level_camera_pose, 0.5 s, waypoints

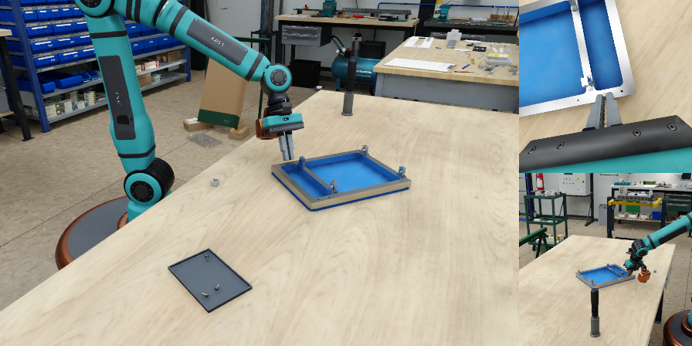R 87 474 1072, 17 90 -40, -92 0 -39, 6. Base. Camera 518, 0 44 90, 100 0 0
R522619518517590460408500461006 B500500500

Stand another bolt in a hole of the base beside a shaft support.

R522618518517590460408500461000
